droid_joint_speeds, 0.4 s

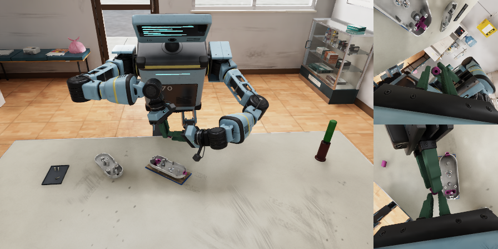R joints 123 29 -86 112 -94 80 25, 472 -36 150, 14 22 -96, 86 -51 0, 13. L joints 99 27 -74 78 144 -73 36, 488 -8 149, -49 -83 -26, 32 -45 83, 27. Torso joints 346. Camera 1402 -4 785, -84 5 -54, 6 100 0

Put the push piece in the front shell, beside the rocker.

[-0.04, 0.05, -0.07, -0.05, 0.03, 0.08, -0.05, 0.92, -0.04, 0.10, 0.20, -0.13, -0.04, -0.29, 0.00, 0.76, 0.000]
